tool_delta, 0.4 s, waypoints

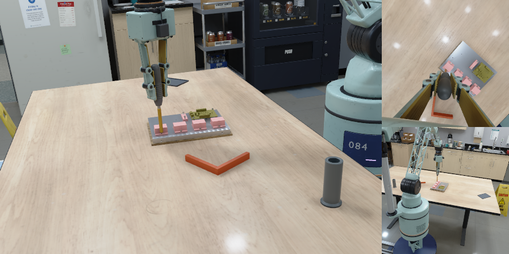R -129 376 1235, -1 100 0, 73 1 68, 31. Base. Camera 550, -2 38 93, 100 6 0

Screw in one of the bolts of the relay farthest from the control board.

R500500507499499500470 B500500500
